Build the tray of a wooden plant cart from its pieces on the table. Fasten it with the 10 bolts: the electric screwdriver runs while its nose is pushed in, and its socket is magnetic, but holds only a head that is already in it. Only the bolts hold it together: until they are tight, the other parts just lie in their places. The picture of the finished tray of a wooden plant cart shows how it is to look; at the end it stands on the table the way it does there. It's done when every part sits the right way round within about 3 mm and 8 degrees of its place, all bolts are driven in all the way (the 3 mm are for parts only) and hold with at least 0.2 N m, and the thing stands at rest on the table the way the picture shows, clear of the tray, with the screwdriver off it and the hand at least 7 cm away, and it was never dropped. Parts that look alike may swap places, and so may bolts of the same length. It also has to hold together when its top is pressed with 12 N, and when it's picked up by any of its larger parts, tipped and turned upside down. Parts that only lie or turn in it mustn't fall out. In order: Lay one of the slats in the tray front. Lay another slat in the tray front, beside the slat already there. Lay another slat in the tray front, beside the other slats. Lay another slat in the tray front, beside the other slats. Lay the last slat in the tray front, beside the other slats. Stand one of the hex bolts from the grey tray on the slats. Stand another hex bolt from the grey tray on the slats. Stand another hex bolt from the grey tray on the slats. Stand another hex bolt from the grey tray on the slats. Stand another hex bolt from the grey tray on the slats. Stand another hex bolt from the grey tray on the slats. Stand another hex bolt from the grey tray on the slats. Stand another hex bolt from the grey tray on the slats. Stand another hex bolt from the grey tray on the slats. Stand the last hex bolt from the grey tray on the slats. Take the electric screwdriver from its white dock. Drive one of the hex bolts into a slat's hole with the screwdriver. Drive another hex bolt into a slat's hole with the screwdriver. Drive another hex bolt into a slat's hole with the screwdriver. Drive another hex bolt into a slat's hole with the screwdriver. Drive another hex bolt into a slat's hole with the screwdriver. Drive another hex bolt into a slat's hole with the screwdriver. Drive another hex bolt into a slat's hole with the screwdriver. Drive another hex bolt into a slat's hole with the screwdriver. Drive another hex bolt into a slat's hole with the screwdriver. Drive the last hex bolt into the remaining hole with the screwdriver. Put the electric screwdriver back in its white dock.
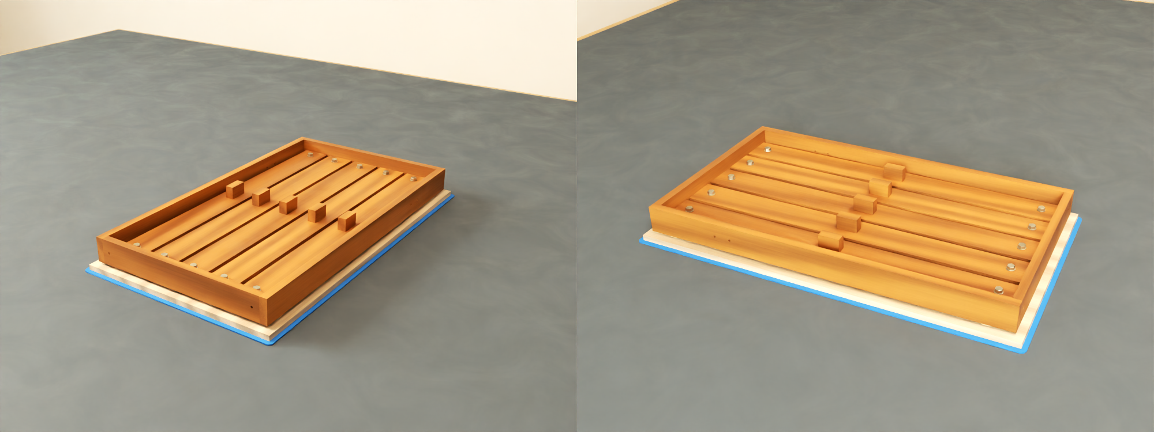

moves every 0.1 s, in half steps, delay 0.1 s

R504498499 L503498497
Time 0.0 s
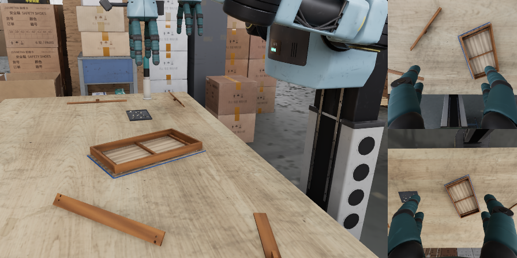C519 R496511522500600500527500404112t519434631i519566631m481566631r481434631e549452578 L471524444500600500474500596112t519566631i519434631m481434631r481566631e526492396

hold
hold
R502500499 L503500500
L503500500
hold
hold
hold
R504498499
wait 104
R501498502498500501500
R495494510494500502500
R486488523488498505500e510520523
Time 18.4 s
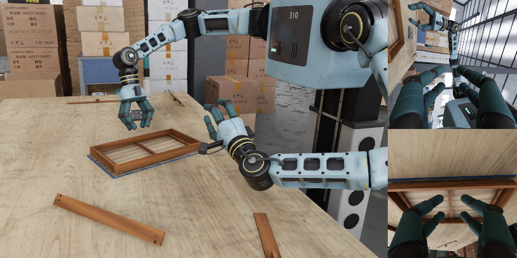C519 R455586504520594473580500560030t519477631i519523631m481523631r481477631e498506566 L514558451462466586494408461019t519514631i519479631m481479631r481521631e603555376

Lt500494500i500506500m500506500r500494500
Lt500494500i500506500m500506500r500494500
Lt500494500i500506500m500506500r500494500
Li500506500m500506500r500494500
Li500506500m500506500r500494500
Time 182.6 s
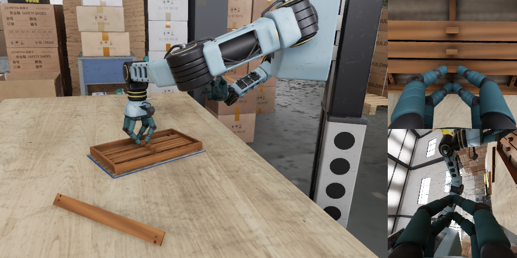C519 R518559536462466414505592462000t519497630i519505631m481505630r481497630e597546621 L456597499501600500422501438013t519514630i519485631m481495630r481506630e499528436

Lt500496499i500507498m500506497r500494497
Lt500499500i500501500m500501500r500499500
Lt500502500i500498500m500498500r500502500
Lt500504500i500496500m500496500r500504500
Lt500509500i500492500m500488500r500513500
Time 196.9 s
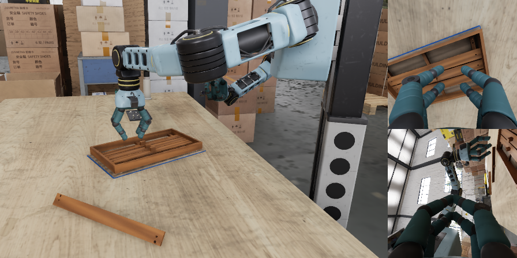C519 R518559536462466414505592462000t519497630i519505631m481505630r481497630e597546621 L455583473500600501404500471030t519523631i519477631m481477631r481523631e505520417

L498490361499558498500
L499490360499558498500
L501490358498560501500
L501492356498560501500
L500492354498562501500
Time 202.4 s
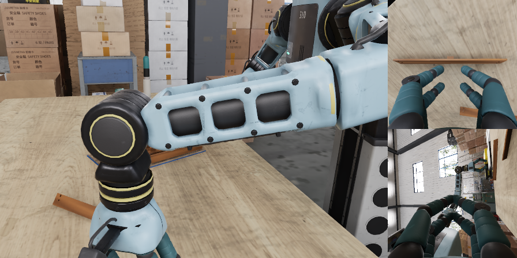C519 R513559463487466407515592464000t519497630i519505631m481505630r481497630e566546566 L481585331500600500404500526030t519523631i519477631m481477631r481523631e556512330

hold
hold
hold
hold
hold
hold
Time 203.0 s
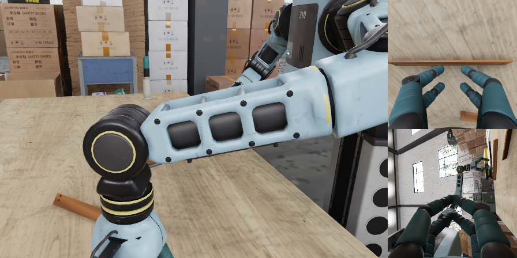C519 R513559463487466407515592464000t519497630i519505631m481505630r481497630e566546566 L481589332500600500404500526030t519523631i519477631m481477631r481523631e555513331

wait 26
L500502494
L498506480
L496514459
L494524436498498501500
L493532429
L495536440
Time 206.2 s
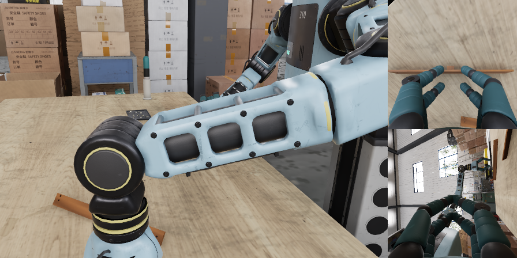C519 R513559463487466407515592464000t519497630i519505631m481505630r481497630e566546566 L480592325500600500403500526030t519523631i519477631m481477631r481523631e554514331

L497538460
L498540480
L501538492
L502530496
L503520503
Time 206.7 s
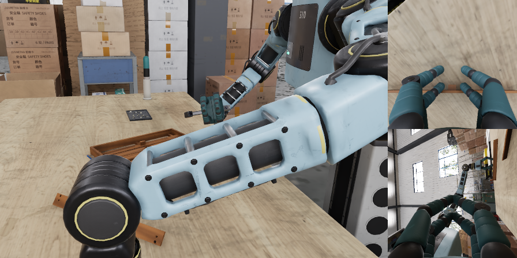C519 R513559463487466407515592464000t519497630i519505631m481505630r481497630e566546566 L479599318500600500403500525030t519523631i519477631m481477631r481523631e550518333

L505510512
L506502519
L506496522
L506492522
L506488522
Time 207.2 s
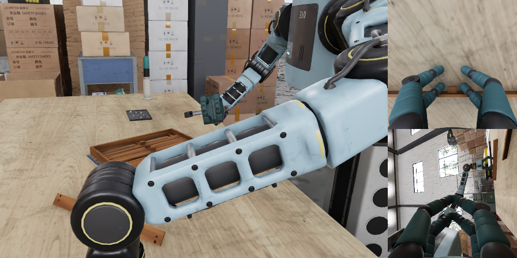C519 R513559463487466407515592464000t519497630i519505631m481505630r481497630e566546566 L480601320500600499403500525030t519523631i519477631m481477631r481523631e551519333

L507484520
L507484520
L508486522
L507488523
L507490523
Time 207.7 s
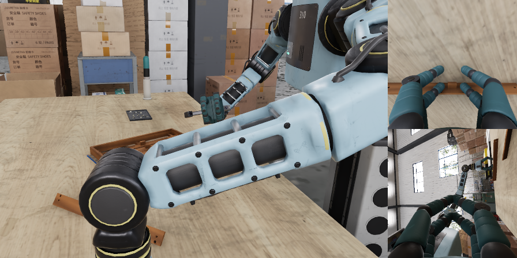C519 R513559463487466407515592464000t519497630i519505631m481505630r481497630e566546566 L481599324499600499403500525030t519523631i519477631m481477631r481523631e553517332

L507492523
L507488523
L507482520
L508472527
L513462545
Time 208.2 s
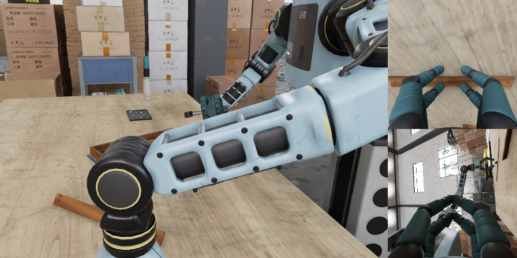C519 R513559463487466407515592464000t519497630i519505631m481505630r481497630e566546566 L482597328499600499403500525030t519523631i519477631m481477631r481523631e554516331

L516460558
L517468559
L514478546
hold
hold
